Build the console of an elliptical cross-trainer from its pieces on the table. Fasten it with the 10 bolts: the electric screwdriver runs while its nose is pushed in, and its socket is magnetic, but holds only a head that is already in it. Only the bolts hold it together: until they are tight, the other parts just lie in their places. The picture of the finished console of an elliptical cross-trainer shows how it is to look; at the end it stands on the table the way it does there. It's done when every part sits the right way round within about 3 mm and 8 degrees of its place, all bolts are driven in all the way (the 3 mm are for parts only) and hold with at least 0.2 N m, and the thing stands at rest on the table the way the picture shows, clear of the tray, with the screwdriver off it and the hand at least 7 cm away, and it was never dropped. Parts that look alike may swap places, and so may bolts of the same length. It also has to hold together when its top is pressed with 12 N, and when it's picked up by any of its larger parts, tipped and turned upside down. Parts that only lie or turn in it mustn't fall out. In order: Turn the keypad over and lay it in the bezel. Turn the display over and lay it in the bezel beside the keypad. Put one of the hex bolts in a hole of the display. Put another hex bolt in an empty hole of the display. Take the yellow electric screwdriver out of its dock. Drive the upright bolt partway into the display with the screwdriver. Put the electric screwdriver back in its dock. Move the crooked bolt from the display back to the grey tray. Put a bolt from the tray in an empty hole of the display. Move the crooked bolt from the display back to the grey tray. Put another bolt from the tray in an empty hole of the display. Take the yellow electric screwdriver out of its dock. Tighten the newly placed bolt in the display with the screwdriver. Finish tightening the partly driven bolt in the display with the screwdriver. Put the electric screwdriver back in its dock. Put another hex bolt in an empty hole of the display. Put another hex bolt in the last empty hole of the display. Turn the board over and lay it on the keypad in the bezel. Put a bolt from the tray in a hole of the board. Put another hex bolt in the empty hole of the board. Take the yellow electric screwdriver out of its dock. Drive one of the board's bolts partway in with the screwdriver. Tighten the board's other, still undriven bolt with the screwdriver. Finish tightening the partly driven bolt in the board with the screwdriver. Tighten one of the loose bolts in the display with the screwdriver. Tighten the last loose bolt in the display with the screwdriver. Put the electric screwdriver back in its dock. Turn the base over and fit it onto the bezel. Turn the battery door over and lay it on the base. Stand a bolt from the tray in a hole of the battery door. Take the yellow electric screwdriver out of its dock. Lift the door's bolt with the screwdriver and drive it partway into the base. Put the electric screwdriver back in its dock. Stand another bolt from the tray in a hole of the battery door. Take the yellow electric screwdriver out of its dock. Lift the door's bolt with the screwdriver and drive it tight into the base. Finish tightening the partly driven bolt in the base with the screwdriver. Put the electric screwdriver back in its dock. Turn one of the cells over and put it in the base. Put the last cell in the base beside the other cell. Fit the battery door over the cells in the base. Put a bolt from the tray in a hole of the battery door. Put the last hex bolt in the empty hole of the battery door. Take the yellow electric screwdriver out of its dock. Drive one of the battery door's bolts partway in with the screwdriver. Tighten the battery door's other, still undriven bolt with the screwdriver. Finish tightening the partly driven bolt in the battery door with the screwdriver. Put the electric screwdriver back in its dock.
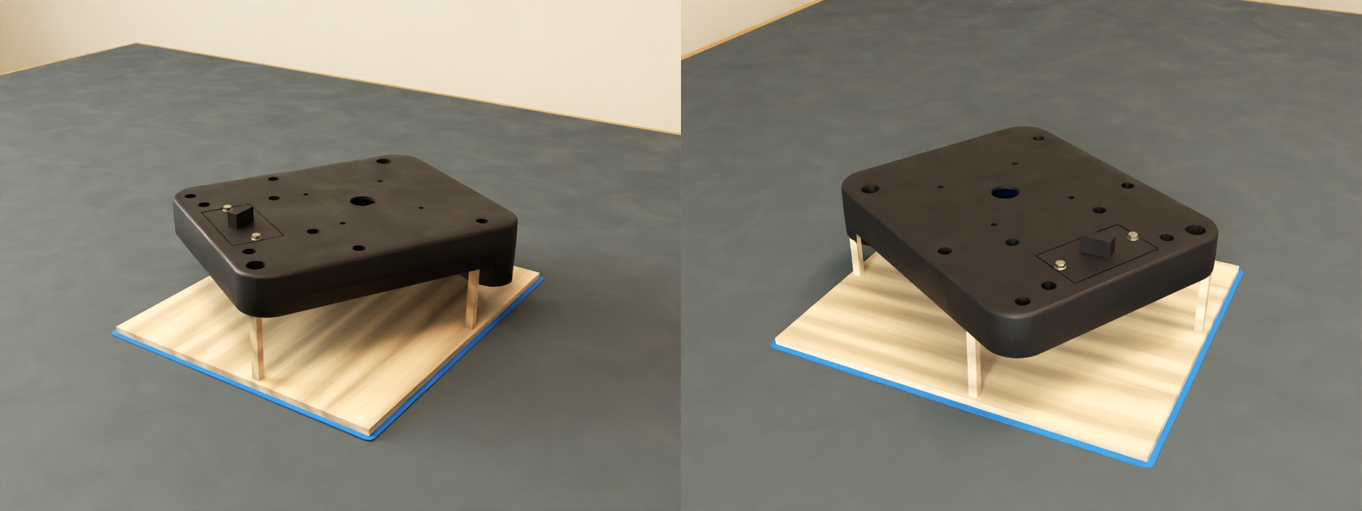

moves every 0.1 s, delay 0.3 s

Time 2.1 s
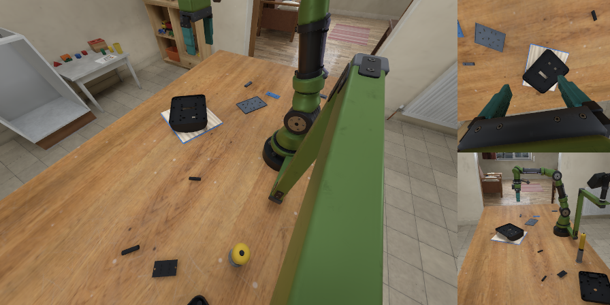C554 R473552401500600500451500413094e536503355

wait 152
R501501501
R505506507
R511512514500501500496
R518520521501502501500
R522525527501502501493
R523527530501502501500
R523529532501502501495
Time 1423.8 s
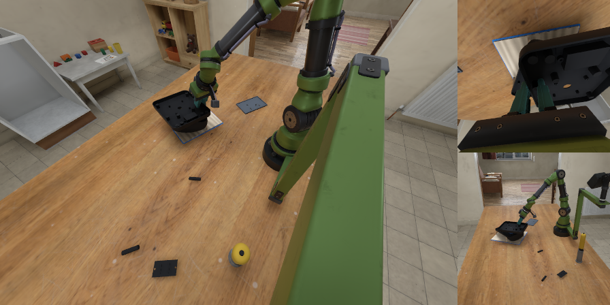C554 R467602391469589535421497439019e544502356

R504518507500503500500
R501514502
R500509501
R501506501
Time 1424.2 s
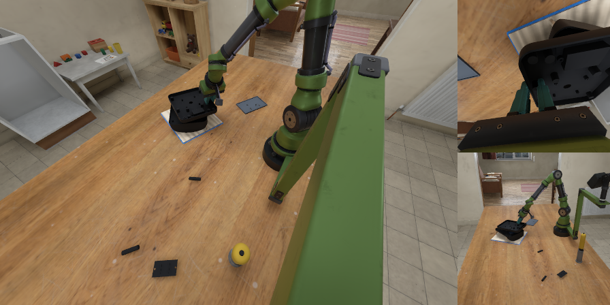C554 R474609403476589539412497452019e542503362

R500503500500500501500
hold
hold
hold
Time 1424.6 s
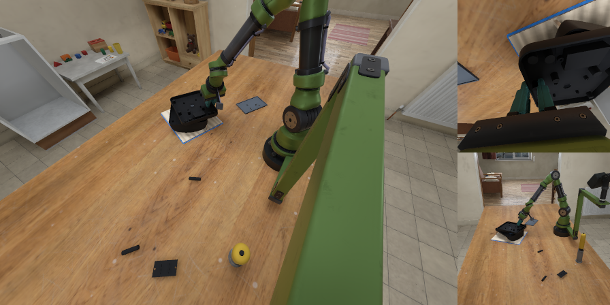C554 R475612404476589539412497453019e540505365

hold
hold
hold
hold
R500501500500500500514
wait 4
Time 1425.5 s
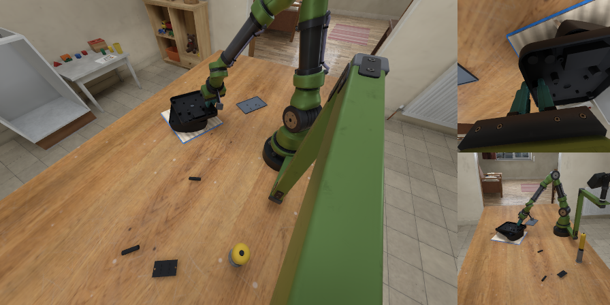C554 R475612404475589539412497453019e540505365

hold
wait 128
R500494500
R499486500
R495474502499500503500
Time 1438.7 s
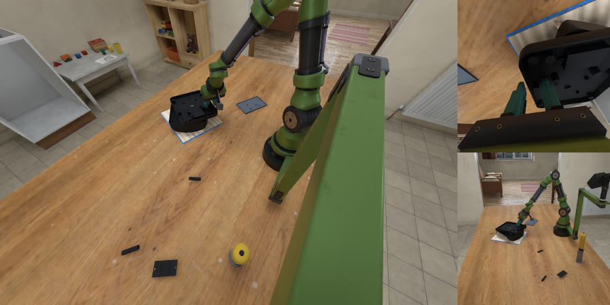C554 R475613404475589539412497453033e540505365

R491463503497500506500
R488459505495500509500
R487459506493499511500
R487462507492499513500
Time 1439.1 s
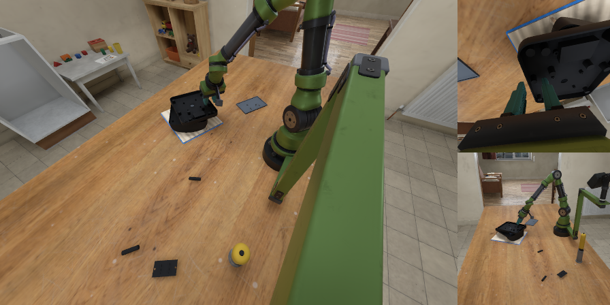C554 R474606404474588539412495453033e543503362

R487465507492500514500
R487469506492500515500
R487474505491499516500
R490478505491500516500
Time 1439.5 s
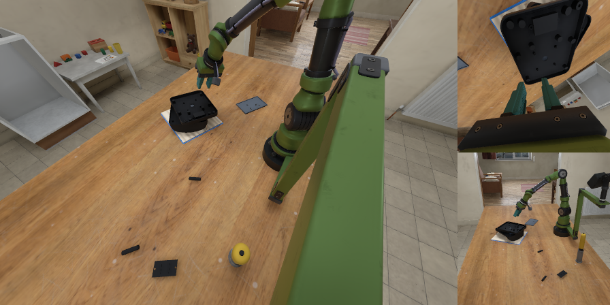C554 R469589407460586530415476454033e549501353

R492481505491500516500
R493485504491500516500
R495488503491500516500
R497491502491500515500
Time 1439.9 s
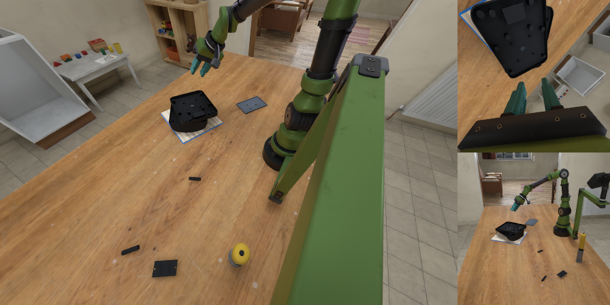C554 R464577409441578519423451459033e550500349

R499494502491500515500
R501499502491500516500
R504503501491499516500
R506507500491499515500e498503518
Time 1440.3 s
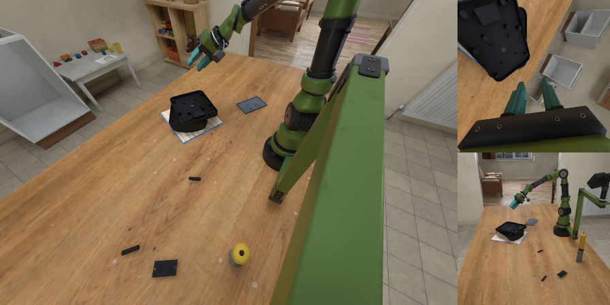C554 R462571411424564510437430467033e551501351

R508512498491499515500
R511518497491498515500e498507528
R516522498491498515500
R518528495492497515500e495515540
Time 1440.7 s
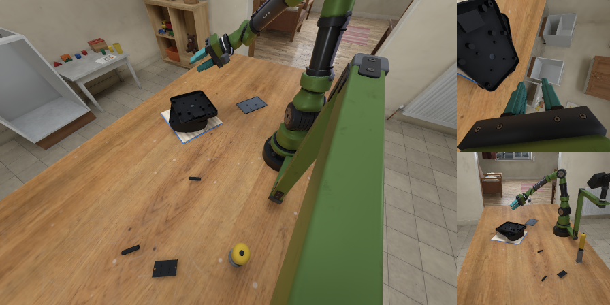C554 R463572411411545501456413478033e551502358

R521534494492497514500e491522546
R519539492493497512500e490529551
R518542491494497511500e492536552
R516543491496497509500e494541550
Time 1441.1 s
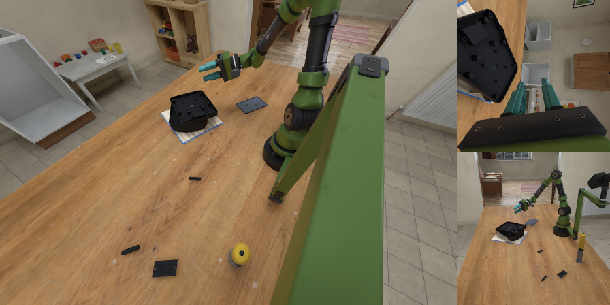C554 R470582410403523494478403490033e550507373

R513541493497497507500e495542543
R511533494497498505500
R508523495498498503500e498527521
R506515497499499502500e494518512
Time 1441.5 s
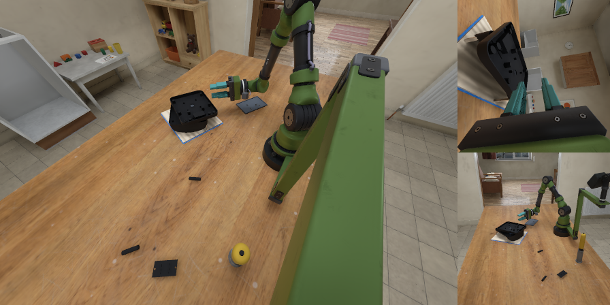C554 R478602406401504488496400499033e546526400

R504510499499499502500
R503506500e497508504
R501504500
hold
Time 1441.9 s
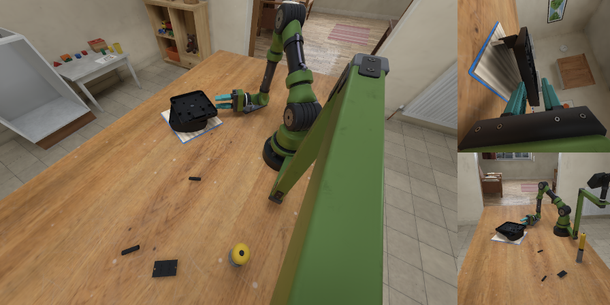C554 R482611404401499486501400502033e545534406

R500501500
hold
hold
hold
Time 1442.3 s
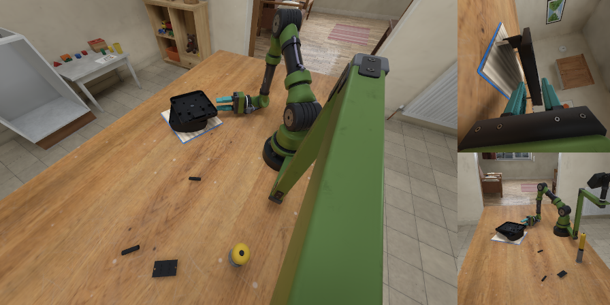C554 R482613404401498485502400502033e544537407

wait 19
R499500500
R493500499
R486500498
R483499498
R483498498
R486499498
R489500498
